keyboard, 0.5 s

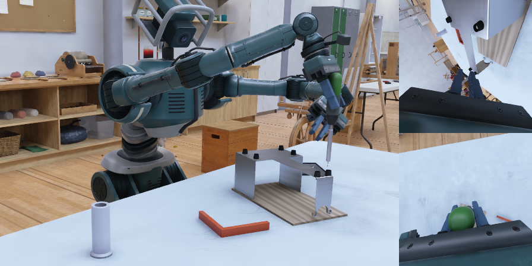R 345 158 1190, 38 89 -26, -56 0 -83, 32. L 342 269 1358, -51 44 -74, 74 66 -11, 15. Base. Camera 465, 0 20 98, 100 -2 0

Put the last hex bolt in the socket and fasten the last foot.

R> d1 f7 s2 e1 x32 L> d22 r2 w87 i26 q17 j13
